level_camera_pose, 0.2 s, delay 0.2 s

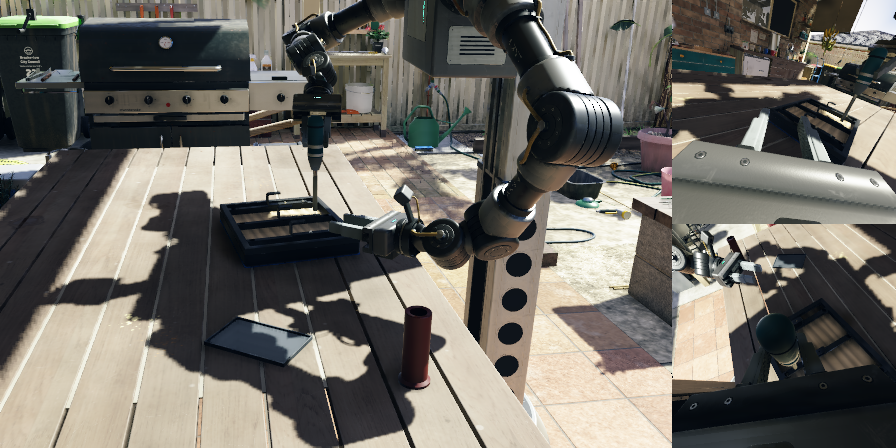R -41 322 1431, -2 64 -77, -100 0 3, 36. L 19 412 1139, -85 2 53, 53 -1 85, 40. Base. Camera 543, 1 34 94, 100 -2 0
R490581608498564423400500503036 L505603535415502553553499585040 B500500500

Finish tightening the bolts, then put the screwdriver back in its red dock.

R490574609498564423400500503026 L505603535415502553553499585041
